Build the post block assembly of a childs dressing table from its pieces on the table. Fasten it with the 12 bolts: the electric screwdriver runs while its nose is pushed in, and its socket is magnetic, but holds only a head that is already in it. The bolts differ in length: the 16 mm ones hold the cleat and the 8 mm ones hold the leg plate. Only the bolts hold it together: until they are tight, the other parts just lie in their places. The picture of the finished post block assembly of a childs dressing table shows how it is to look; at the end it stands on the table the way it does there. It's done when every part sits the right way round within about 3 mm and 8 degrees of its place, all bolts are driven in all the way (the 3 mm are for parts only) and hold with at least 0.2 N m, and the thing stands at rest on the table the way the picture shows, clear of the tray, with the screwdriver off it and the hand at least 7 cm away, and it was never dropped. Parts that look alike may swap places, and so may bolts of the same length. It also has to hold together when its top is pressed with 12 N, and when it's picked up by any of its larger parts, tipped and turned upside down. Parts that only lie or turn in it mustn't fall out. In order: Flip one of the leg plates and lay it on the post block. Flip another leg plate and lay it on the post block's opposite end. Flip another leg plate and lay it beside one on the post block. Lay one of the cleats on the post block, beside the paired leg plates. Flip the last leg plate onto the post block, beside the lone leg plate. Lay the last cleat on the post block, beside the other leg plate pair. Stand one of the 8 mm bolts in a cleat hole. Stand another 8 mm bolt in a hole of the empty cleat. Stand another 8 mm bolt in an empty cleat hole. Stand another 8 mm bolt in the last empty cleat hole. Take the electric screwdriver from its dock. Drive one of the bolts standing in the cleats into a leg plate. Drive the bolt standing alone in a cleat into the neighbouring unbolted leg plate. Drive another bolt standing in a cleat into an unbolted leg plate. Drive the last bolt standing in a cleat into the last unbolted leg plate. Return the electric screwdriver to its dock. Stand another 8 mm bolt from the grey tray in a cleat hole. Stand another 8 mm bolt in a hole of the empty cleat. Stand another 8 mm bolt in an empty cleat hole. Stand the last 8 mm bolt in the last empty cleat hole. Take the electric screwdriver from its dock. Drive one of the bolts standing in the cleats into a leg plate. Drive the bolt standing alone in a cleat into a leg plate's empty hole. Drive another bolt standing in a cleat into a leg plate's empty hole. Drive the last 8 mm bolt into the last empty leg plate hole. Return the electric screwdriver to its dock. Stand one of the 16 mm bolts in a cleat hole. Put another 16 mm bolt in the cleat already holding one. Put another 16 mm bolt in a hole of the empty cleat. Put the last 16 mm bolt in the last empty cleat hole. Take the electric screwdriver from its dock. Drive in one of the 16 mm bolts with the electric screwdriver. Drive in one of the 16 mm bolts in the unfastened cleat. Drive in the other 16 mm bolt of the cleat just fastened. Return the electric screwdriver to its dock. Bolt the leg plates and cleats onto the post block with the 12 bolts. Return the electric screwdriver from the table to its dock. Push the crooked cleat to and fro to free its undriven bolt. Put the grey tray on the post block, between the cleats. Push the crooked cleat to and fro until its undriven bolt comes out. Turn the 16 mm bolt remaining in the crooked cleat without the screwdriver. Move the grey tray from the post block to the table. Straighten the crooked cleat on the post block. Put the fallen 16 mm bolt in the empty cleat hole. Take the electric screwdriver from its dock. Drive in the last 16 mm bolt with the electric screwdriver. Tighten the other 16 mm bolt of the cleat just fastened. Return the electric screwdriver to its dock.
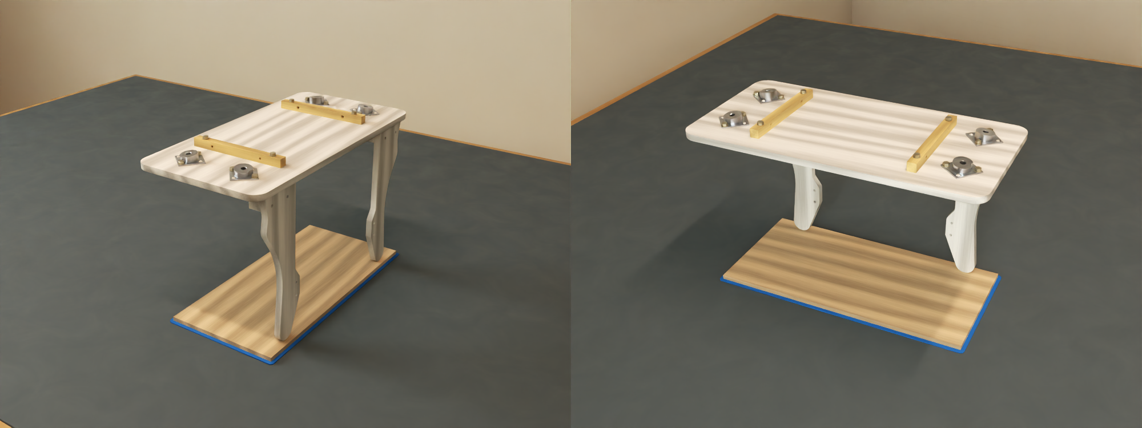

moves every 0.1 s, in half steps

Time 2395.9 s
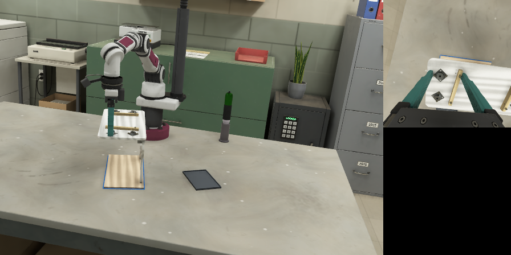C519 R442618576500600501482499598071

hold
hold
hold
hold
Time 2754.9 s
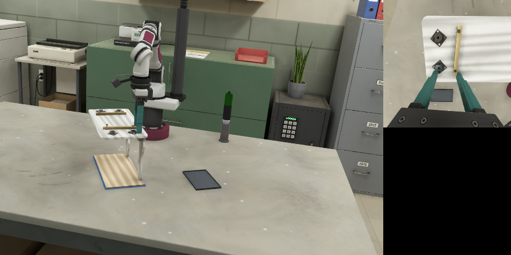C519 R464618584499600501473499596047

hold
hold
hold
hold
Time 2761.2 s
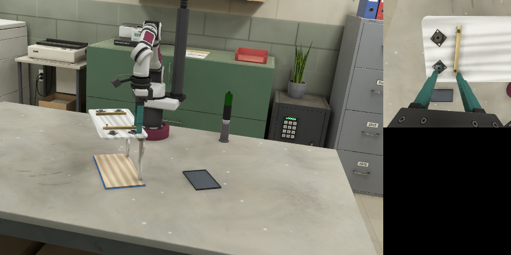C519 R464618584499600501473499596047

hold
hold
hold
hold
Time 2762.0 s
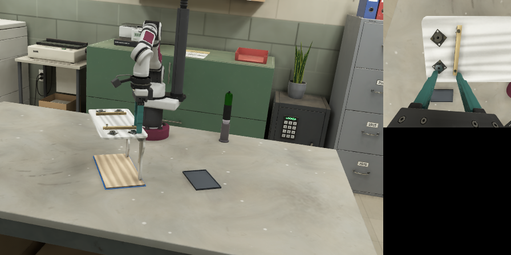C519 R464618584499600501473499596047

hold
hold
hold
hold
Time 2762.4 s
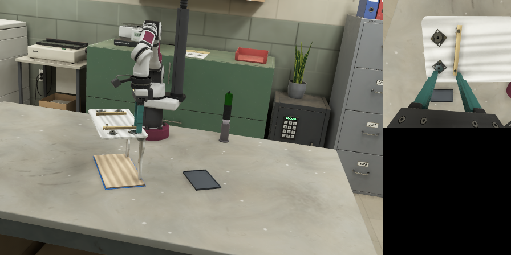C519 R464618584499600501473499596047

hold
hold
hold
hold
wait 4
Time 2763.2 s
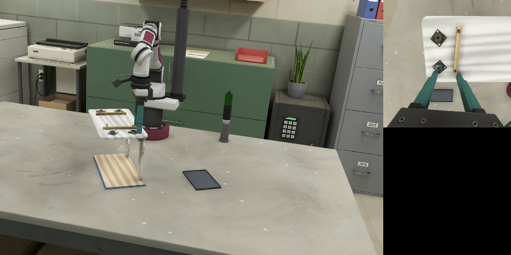C519 R464618584499600501473499596047

hold
hold
hold
hold
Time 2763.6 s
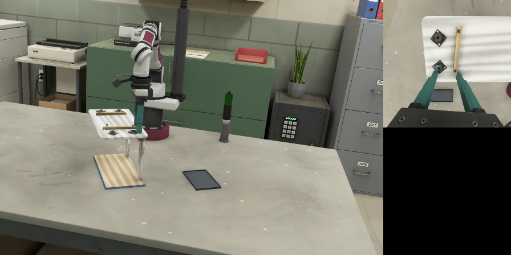C519 R464618584499600501473499596047

hold
hold
hold
hold
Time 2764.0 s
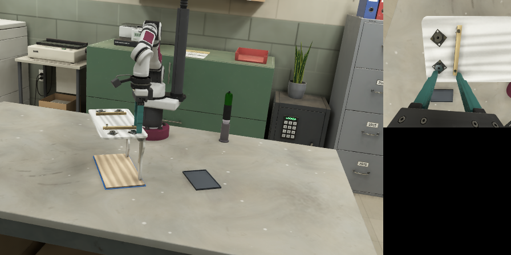C519 R464618584499600501473499596047

hold
hold
hold
hold
hold
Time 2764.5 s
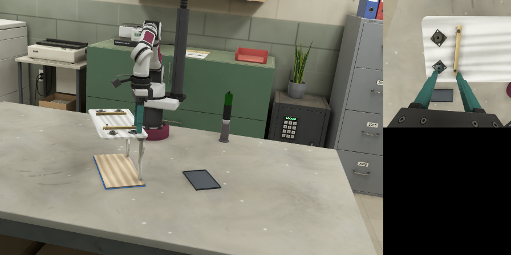C519 R464618584499600501473499596047

hold
hold
hold
hold
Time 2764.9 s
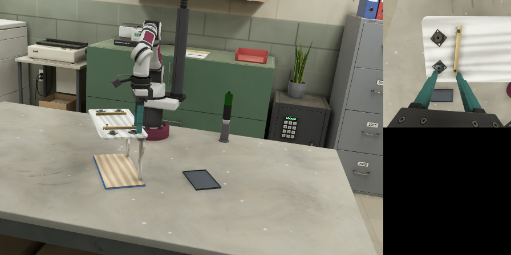C519 R464618584499600501473499596047

hold
hold
hold
hold
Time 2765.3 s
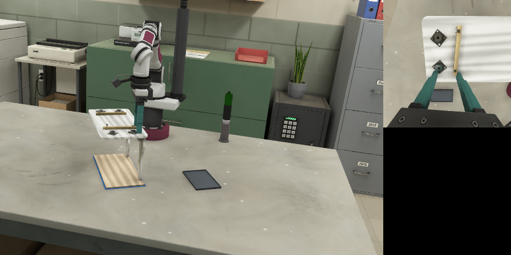C519 R464618584499600501473499596047

hold
hold
hold
hold
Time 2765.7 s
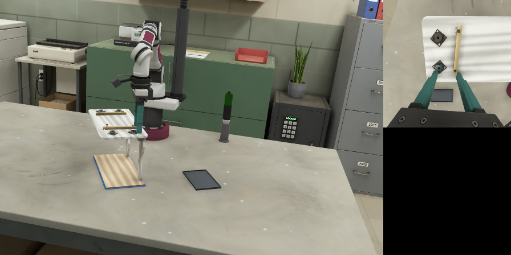C519 R464618584499600501473499596047

hold
hold
hold
hold
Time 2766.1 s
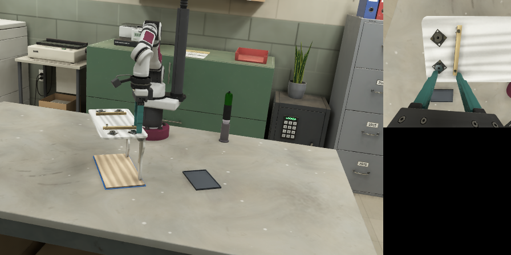C519 R464618584499600501473499596047

hold
hold
hold
hold
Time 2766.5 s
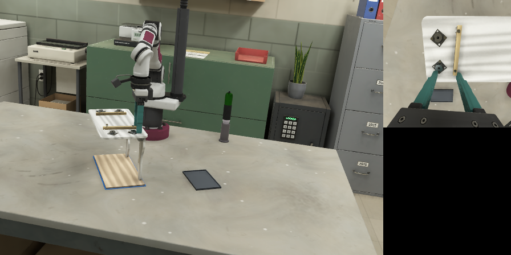C519 R464618584499600501473499596047

hold
hold
hold
hold
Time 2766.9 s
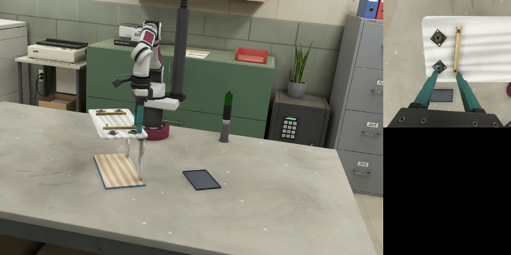C519 R464618584499600501473499596047

hold
hold
hold
hold
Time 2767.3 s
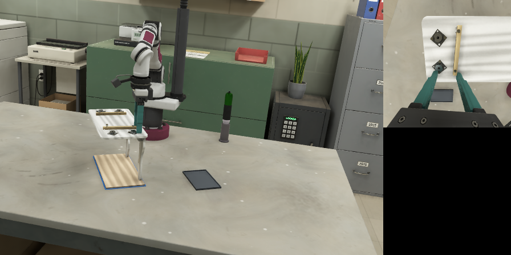C519 R464618584499600501473499596047

hold
hold
hold
hold
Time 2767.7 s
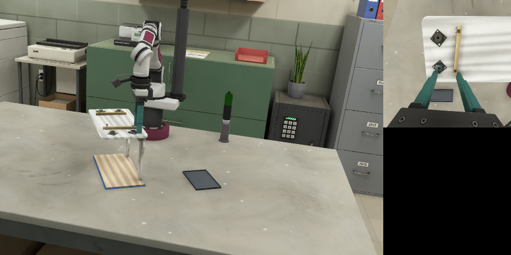C519 R464618584499600501473499596047

hold
hold
hold
hold
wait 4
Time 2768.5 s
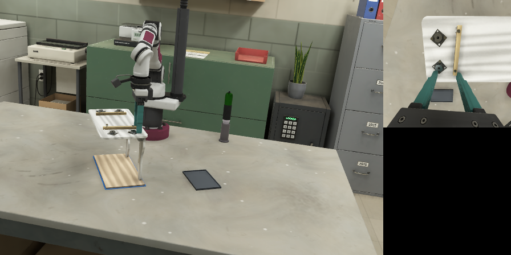C519 R464618584499600501473499596047

hold
hold
hold
hold
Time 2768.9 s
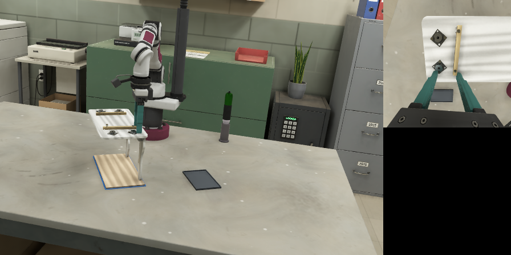C519 R464618584499600501473499596047

hold
hold
hold
hold
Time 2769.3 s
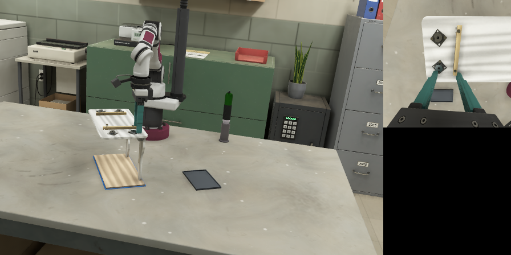C519 R464618584499600501473499596047

hold
hold
hold
hold
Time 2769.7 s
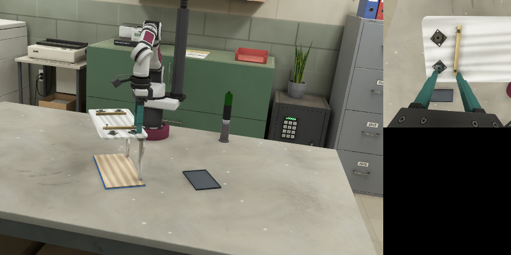C519 R464618584499600501473499596047

hold
hold
hold
hold
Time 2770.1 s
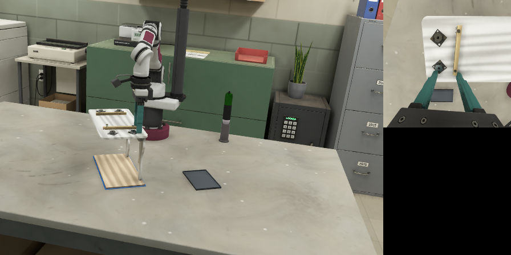C519 R464618584499600501473499596047

hold
hold
hold
hold
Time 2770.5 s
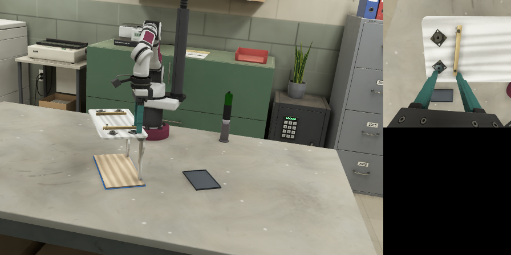C519 R464618584499600501473499596047

hold
hold
hold
hold
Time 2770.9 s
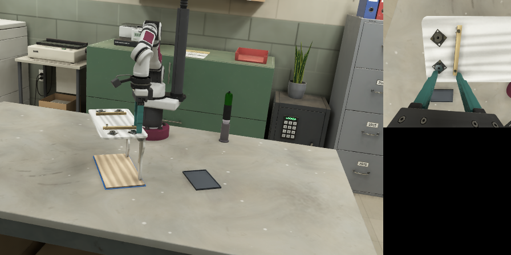C519 R464618584499600501473499596047

hold
hold
hold
hold
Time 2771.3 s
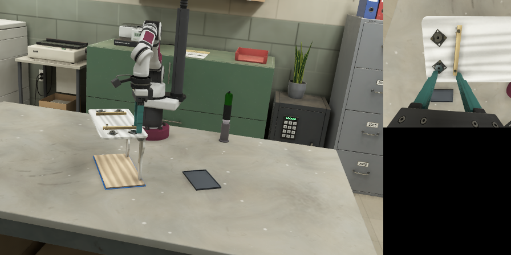C519 R464618584499600501473499596047

hold
hold
hold
hold
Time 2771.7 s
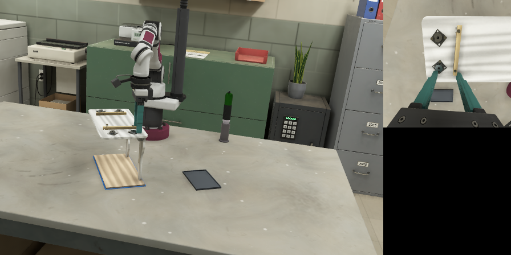C519 R464618584499600501473499596047

hold
hold
hold
hold
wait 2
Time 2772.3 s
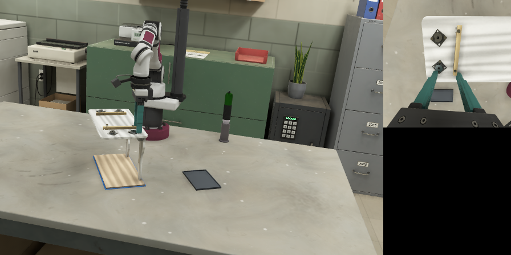C519 R464618584499600501473499596047

hold
hold
hold
hold
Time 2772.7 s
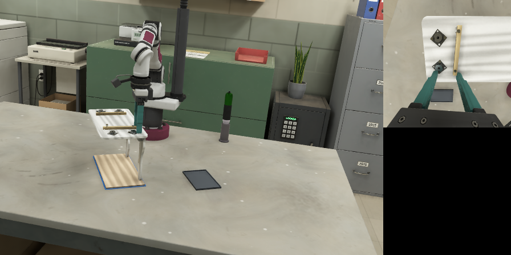C519 R464618584499600501473499596047

hold
hold
hold
hold
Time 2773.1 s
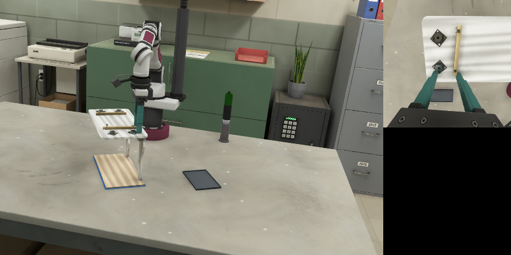C519 R464618584499600501473499596047

hold
hold
hold
hold
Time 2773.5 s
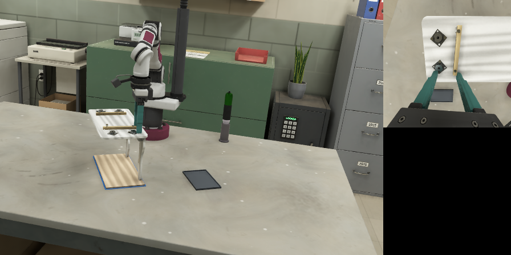C519 R464618584499600501473499596047

hold
hold
hold
hold
